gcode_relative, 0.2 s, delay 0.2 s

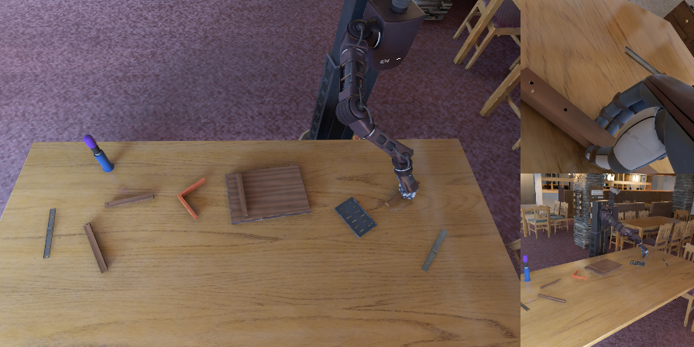R 573 -64 20, 1 0 -100, 94 33 1, 17, tips 13 23 105, 20 53 106, 5 53 106, -8 34 51, -18 34 46. Base. Camera 1006 -828 1180, -50 16 -85, 28 96 2

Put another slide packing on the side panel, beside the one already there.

G91 G1 X-5.6 Y-20.3 Z20.0 A0.1 B0.0 C-3.3 S1.9
